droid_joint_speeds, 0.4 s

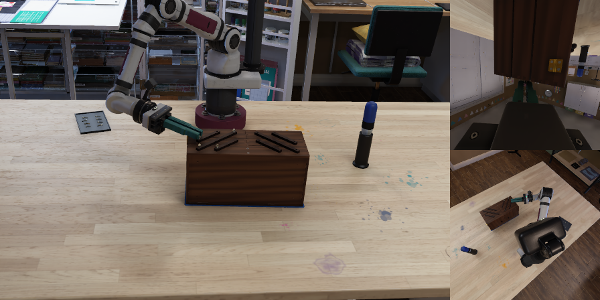R joints 46 55 96 39 109 -6, 419 -100 173, 52 84 -14, -85 53 3, 6. Camera 1669 -161 808, -87 9 -48, 8 100 4

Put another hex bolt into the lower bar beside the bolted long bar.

[0.00, 0.01, 0.01, 0.01, 0.00, -0.01, 0.75]
